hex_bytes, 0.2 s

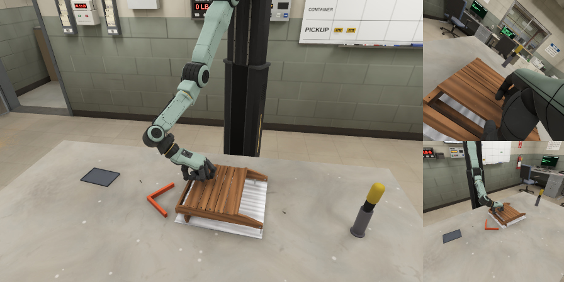R -51 687 808, 22 97 -5, 95 -23 -24, 30, tips 22 22 129, 22 90 131, 8 52 89, -14 49 80. Base. Camera 768, -1 53 85, 100 1 0

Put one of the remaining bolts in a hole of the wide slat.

7FF8117B6800800800BDB800800800800800800800800800800800800800800800
